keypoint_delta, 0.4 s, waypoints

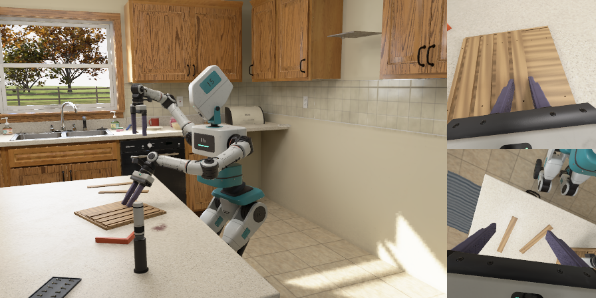R -506 282 2366, 0 100 0, 60 0 -80, 128. L -474 567 1858, -47 77 -44, -70 -2 71, 37. Base. Camera 594, 0 16 99, 100 1 0

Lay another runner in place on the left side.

R500500500 L500503500490500511511500489 B500500500
